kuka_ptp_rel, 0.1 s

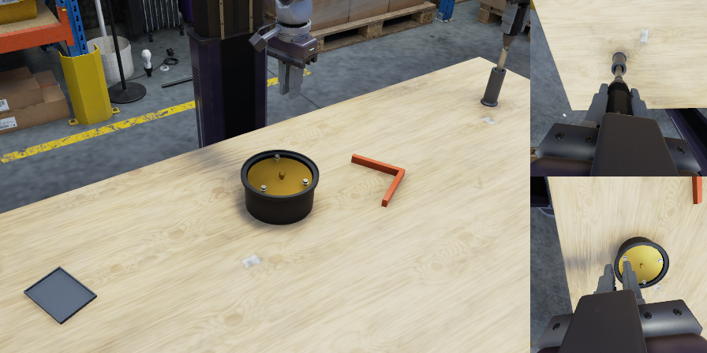R joints -6 30 44 89 1 17 -101, 410 -148 988, -2 0 -100, 96 29 -1, 16. L joints 43 73 -9 74 0 41 -56, 437 545 991, 0 1 -100, -23 -97 -1, 34. Torso joints 892. Base. Camera 1212 -705 1517, -67 41 -62, 52 85 0

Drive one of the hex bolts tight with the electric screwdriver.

L: PTP_REL {A1 -0.02, A2 -1.12, A3 -0.12, A4 0.54, A5 0.01, A6 0.71, A7 0.01}
L: GRIP(23.6)
